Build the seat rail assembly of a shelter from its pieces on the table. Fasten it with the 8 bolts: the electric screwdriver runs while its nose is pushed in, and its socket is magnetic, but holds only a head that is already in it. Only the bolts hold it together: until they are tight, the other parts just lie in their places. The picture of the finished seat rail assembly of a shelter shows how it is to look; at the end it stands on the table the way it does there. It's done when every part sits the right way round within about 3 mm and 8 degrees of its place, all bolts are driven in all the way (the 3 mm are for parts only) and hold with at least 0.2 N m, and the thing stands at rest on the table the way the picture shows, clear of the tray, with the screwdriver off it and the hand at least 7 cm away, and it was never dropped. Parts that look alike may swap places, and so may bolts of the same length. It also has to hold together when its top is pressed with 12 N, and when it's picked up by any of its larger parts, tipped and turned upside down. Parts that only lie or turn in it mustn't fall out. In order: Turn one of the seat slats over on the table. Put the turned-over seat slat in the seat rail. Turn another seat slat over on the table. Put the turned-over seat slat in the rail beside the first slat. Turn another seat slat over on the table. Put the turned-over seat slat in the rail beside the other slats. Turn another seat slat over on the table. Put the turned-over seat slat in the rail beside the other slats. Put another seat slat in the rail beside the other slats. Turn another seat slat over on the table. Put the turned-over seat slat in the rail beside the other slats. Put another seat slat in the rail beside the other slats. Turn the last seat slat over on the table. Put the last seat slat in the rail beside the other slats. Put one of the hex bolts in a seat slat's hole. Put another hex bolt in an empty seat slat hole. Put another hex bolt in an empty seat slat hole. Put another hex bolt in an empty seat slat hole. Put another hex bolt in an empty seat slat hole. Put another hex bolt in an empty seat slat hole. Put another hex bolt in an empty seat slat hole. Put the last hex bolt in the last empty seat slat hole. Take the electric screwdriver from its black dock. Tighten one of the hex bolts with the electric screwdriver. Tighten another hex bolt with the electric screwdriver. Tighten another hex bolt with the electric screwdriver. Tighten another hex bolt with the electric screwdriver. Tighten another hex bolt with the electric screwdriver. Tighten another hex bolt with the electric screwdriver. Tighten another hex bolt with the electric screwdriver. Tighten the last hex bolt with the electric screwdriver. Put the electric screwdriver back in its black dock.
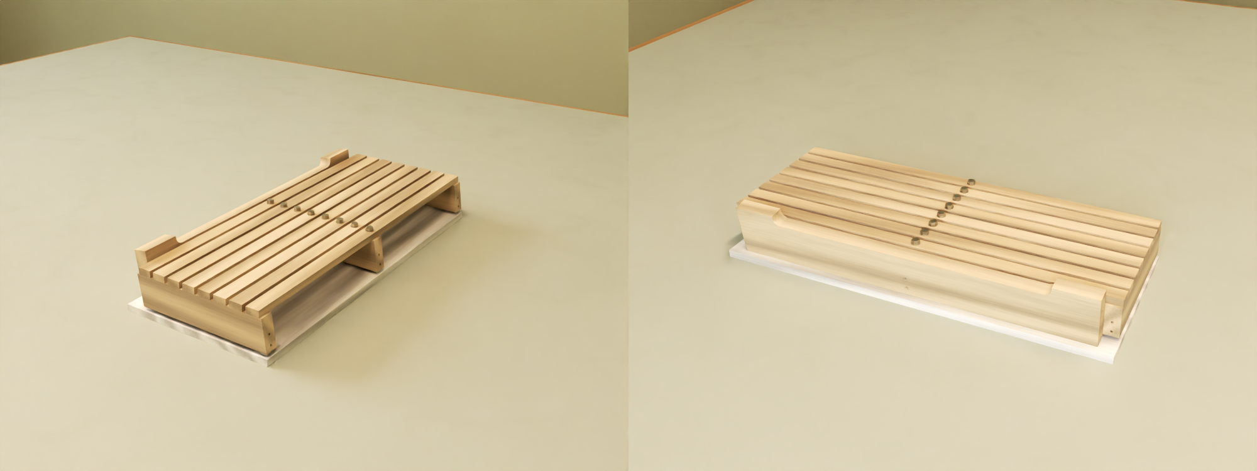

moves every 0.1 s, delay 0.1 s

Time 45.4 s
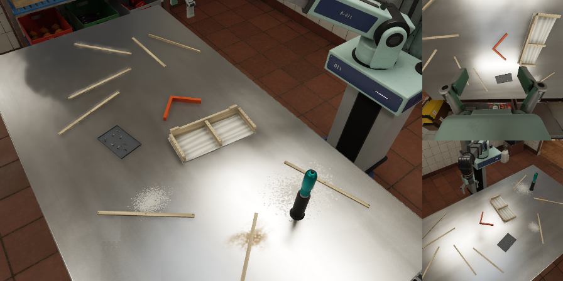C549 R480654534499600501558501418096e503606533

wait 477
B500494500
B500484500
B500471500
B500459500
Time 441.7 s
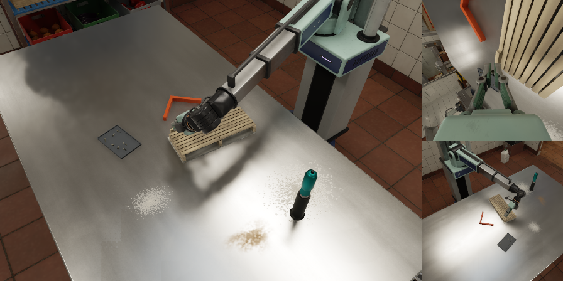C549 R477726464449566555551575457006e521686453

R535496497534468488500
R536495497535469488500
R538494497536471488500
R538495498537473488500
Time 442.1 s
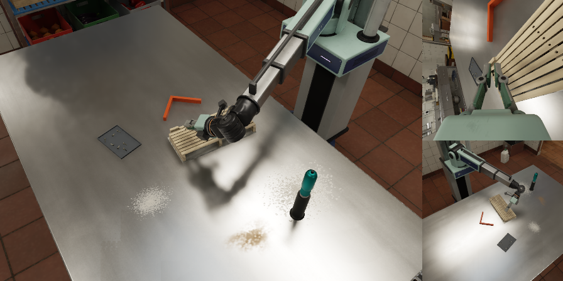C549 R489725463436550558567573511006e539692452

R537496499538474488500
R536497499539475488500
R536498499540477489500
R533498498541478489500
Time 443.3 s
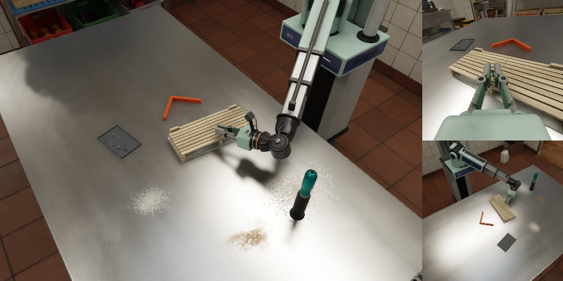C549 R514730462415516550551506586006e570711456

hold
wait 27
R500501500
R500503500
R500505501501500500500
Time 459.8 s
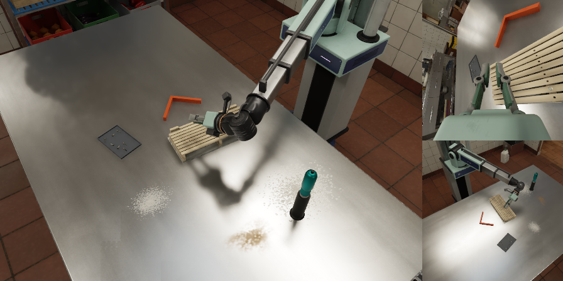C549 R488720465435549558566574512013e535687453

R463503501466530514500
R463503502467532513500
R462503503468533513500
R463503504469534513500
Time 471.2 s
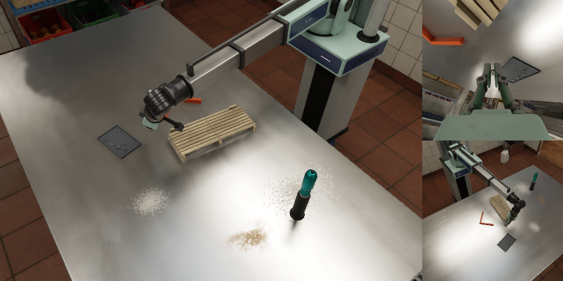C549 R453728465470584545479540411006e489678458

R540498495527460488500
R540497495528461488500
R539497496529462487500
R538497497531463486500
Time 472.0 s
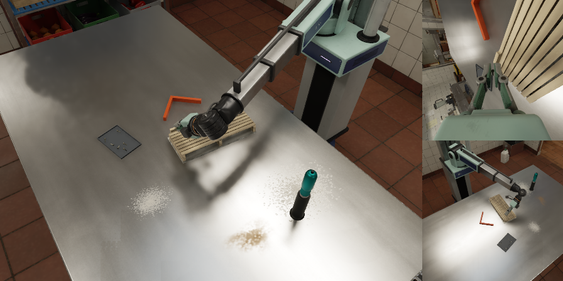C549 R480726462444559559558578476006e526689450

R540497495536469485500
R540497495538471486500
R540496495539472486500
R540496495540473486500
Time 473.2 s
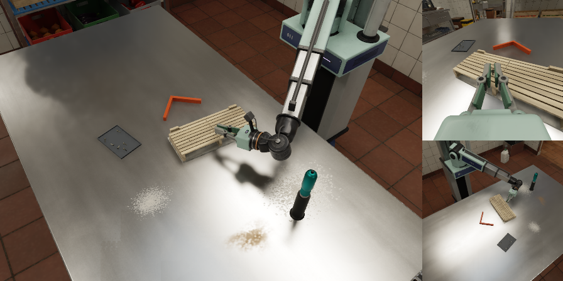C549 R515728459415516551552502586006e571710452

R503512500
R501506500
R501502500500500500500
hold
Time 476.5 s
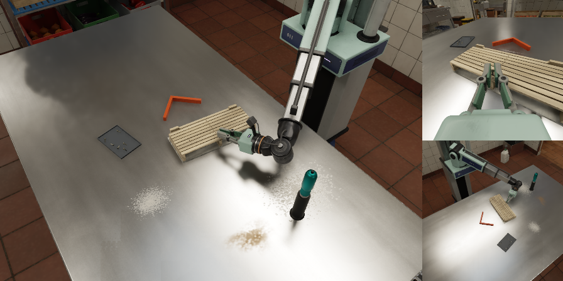C549 R516731459415516551552502586006e571713452

R500506500501500500500
R500506500
R500505500
R499504500
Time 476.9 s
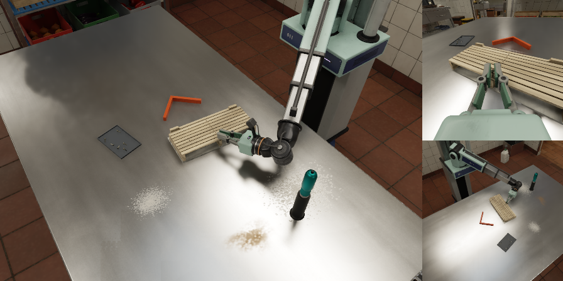C549 R516733459415516551552501586006e571715452

R499503500
hold
hold
hold
hold
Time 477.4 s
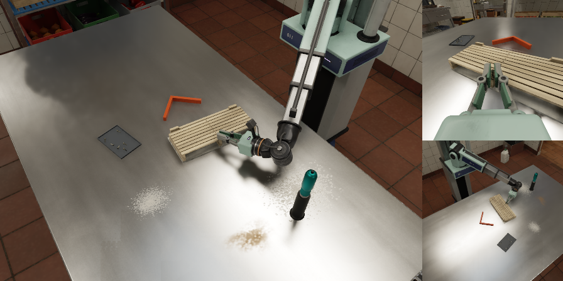C549 R515733459415515551552501586006e571716452

hold
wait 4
R500502499
hold
hold
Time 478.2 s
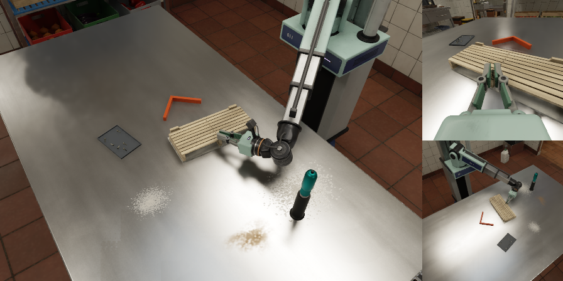C549 R515733459415515551552501586006e571716452

R500501500
hold
hold
hold
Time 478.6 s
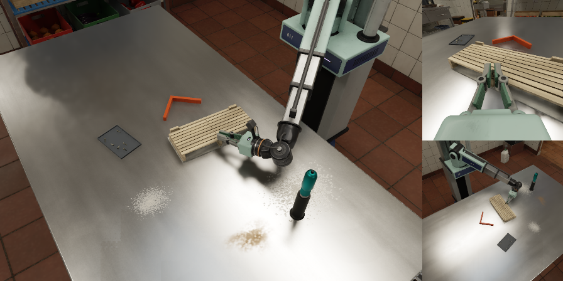C549 R515734459415516551552501586006e571716452

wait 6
R500501500
R500502500
hold
R500502500
R500502500
R500502500500500501514
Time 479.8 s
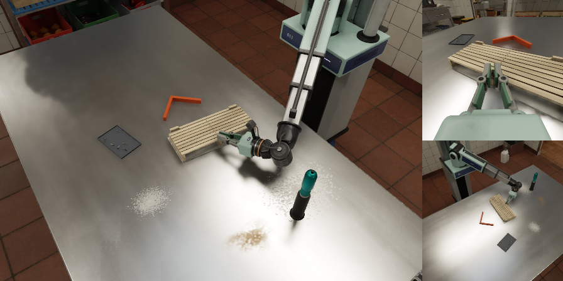C549 R515735459415515551552501586006e571717452

R500501500500500501507
hold
hold
hold
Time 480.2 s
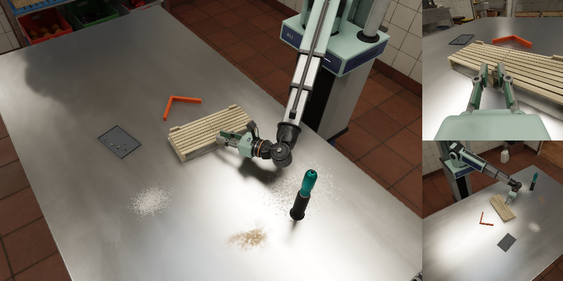C549 R515735459415515551552502586012e571717452

hold
R500498500
R501494500
R501491500
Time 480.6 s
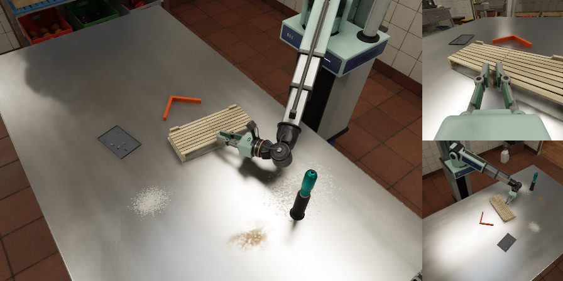C549 R515735459415515551552502586014e571717452

R501489500
R501491499
hold
hold
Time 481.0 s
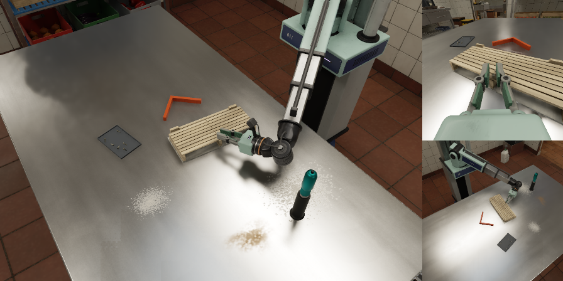C549 R516731459415515551552502586013e572714452

hold
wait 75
R499496501
R498488501
R494478502
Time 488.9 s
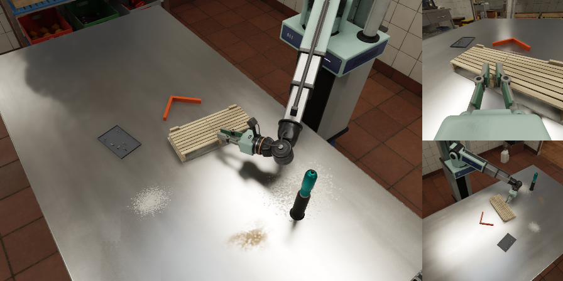C549 R516730459415515551552502586013e572713452

R485468503
R478466503495502501500
R475474502484508503500
R476485500473513506500
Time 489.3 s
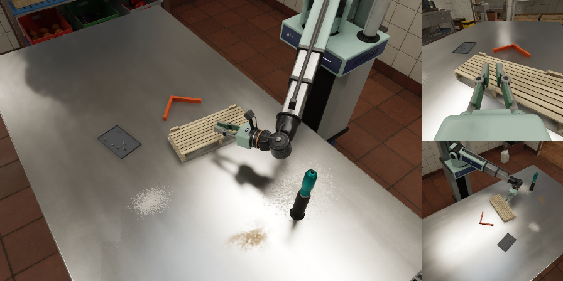C549 R511720459416516552553504585013e566703452

R479493499464516509500
R479498499460518511500
R477500498459519512500
R472502498460521513500
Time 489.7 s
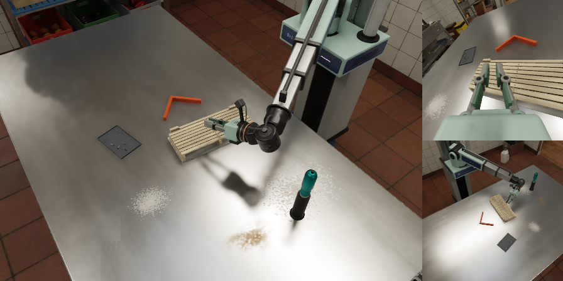C549 R504718459423529556563537568013e558696449

R468503497461523513500
R466504497462525513500
R465506498462527513500
R465507499463528513500
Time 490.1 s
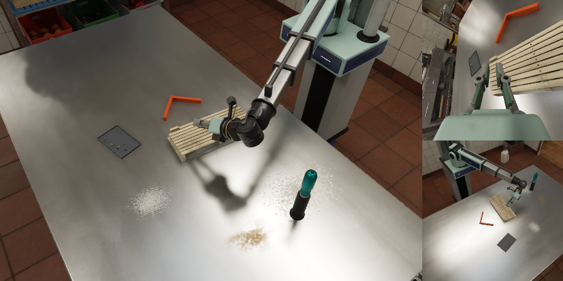C549 R492719458434547558567572519013e540687447

R464506499465529513500
R465505499466531513500
R466506498467532513500
R466505499468533512500
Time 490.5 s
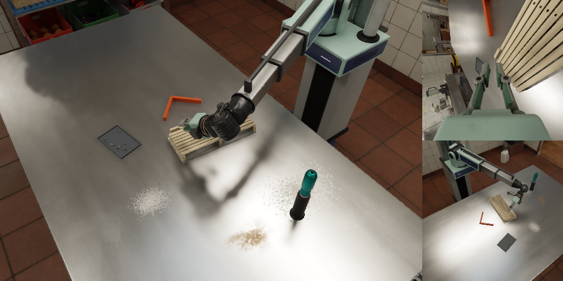C549 R481721457444560556556578472013e527683447

R465504499469534512500
R464504499470535512500
R463503499471536511500
R464503499472537510500
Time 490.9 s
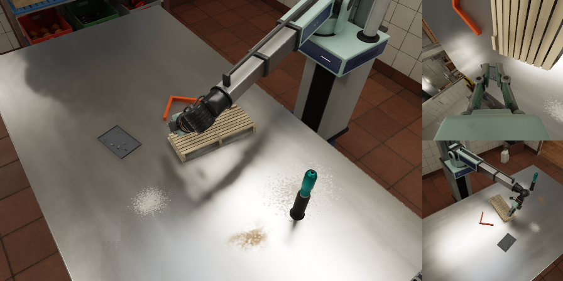C549 R468722457457575550519562424013e506677449

R464503499474538510500
R463504498475540509500
R462504498476541508500
R462504498476541507500
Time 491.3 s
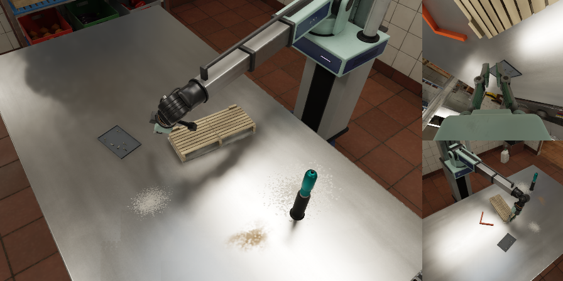C549 R455723457469586542475535410013e488673452

R463504499478541507500
R465504499479542506500
R466505499480543504500
R466505500481544503500
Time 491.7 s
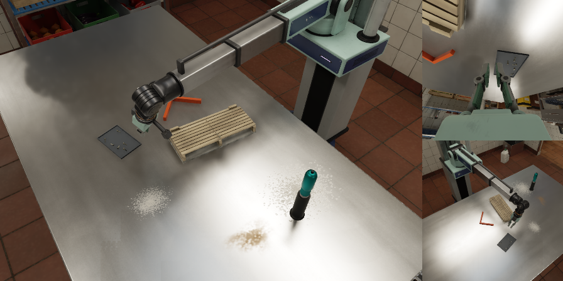C549 R443725457480593530432509427013e471671457

R466504500481544502500
R466503500482544501500
R467502500483545500500
R470502498484545498503
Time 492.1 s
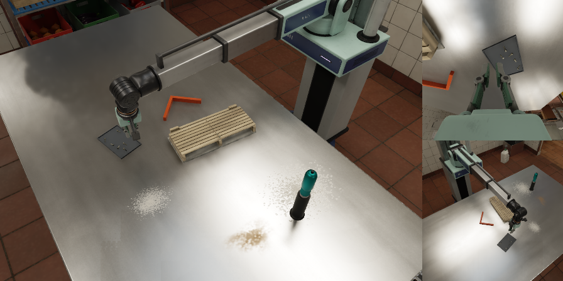C549 R433726457489598518407496464013e459670462

R476503498486544497500
R481506497488538496497
R482514498492525497500
R483520498
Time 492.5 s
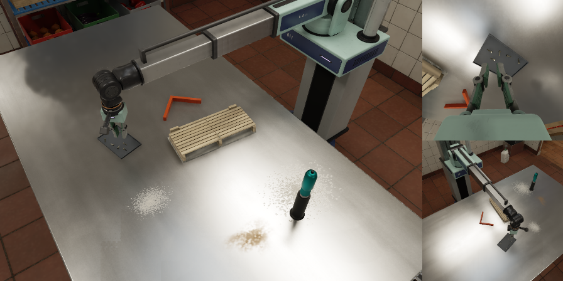C549 R424727456498600504401497515016e446670468

R487522499
R493518499500501500500
hold
hold
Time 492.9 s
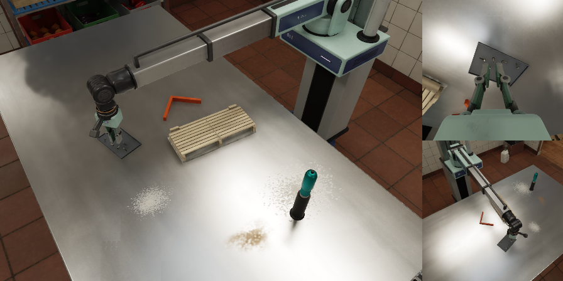C549 R419734456500600500403500526012e440676469

hold
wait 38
R500503500
R500508500
R499513501
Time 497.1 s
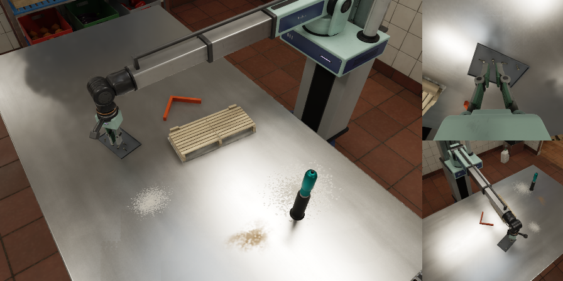C549 R419735456499600500403499526012e440677469

R499515501
R499514501
R500513501
R500512501
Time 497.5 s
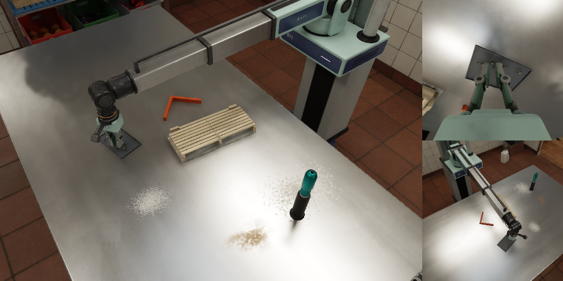C549 R419740456499600500403499526012e440681469

R500511501
R499508500
R499506500
hold
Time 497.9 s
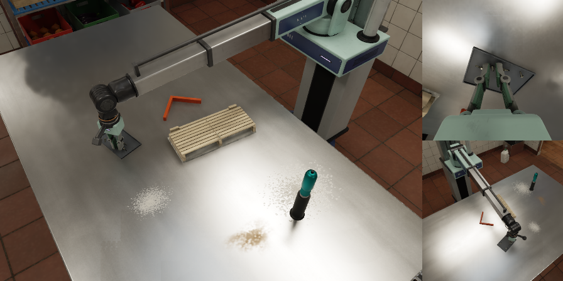C549 R419743456500600500403499526012e440684469

R499502500
R499501500500500500494
hold
hold
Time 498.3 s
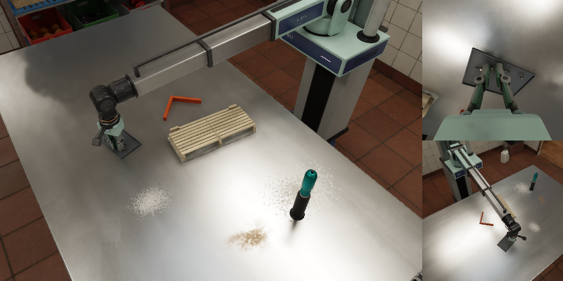C549 R419744456500600500403499526012e440685469

hold
hold
hold
R500500501500500500497
R500495503
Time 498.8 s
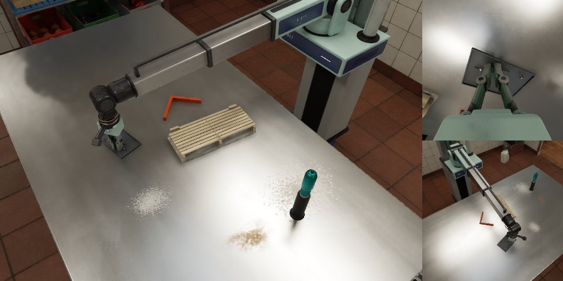C549 R419744456499600500403499526006e440685469

R500491507
R499491515
R497495522
R496499526
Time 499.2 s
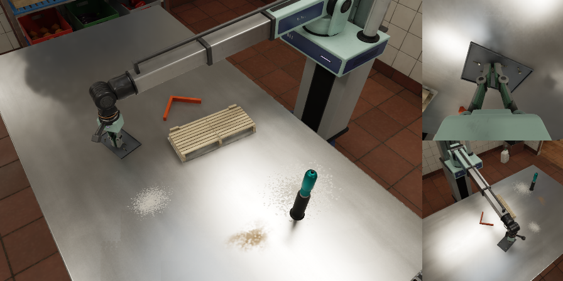C549 R418742459499600500403499526006e440683471

R496501524500501500500
R498505516
R499508508500500500505
R500507502
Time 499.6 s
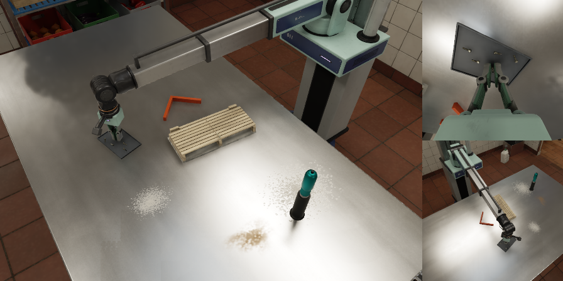C549 R417743467500600500404499526007e439684479

hold
hold
R500500499
R499499496500496500500
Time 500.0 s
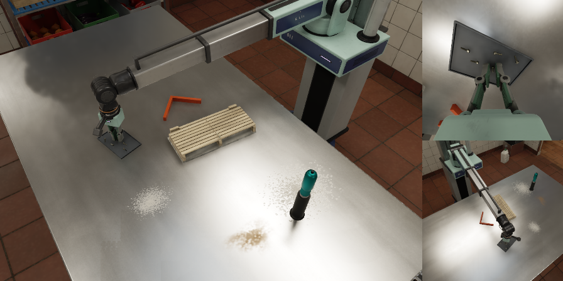C549 R417744467500600500403499526011e439685479

R498499493500493500500
R498501493500492500500
R499503495
hold
